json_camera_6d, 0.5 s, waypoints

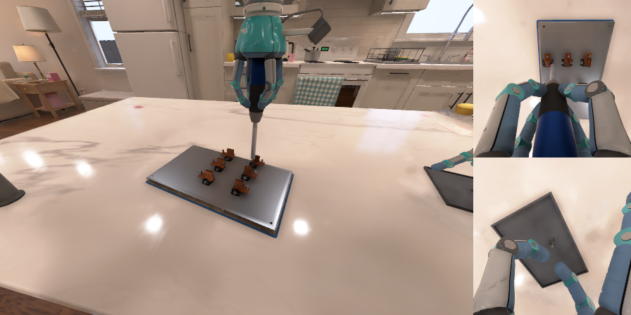R 528 41 331, 1 83 56, -23 54 -81, 13, tips 0 -14 111, 96 0 109, 0 13 111, -94 0 110. L 41 -112 316, 1 84 55, 33 52 -79, 23, tips 0 20 121, 17 0 121, 0 -17 122, -20 0 122. Base. Camera 263, 0 -83 -56
{"right": {"position": [0.528, 0.041, 0.331], "rotation": [0.974, 0.122, -0.192, -0.227, 0.543, -0.808], "gripper": 0.013, "thumb": [0.000, -0.014, 0.111], "index": [0.096, 0.000, 0.109], "middle": [0.000, 0.013, 0.111], "ring": [-0.094, 0.000, 0.110]}, "left": {"position": [0.041, -0.112, 0.316], "rotation": [0.945, -0.184, 0.271, 0.327, 0.516, -0.791], "gripper": 0.023, "thumb": [0.000, 0.020, 0.121], "index": [0.017, 0.000, 0.121], "middle": [0.000, -0.017, 0.122], "ring": [-0.020, 0.000, 0.122]}, "base": [0.000, 0.000, 0.000]}

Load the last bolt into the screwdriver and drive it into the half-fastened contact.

{"right": {"position": [0.531, 0.073, 0.351], "rotation": [0.969, 0.142, -0.205, -0.249, 0.541, -0.804], "gripper": 0.013, "thumb": [0.000, -0.014, 0.111], "index": [0.096, 0.000, 0.108], "middle": [0.000, 0.013, 0.111], "ring": [-0.096, 0.000, 0.108]}, "left": {"position": [0.041, -0.104, 0.321], "rotation": [0.945, -0.184, 0.271, 0.327, 0.516, -0.791], "gripper": 0.009, "thumb": [0.000, -0.006, 0.104], "index": [-0.022, -0.003, 0.086], "middle": [0.002, 0.022, 0.088], "ring": [0.018, -0.003, 0.091]}, "base": [0.000, 0.000, 0.000]}
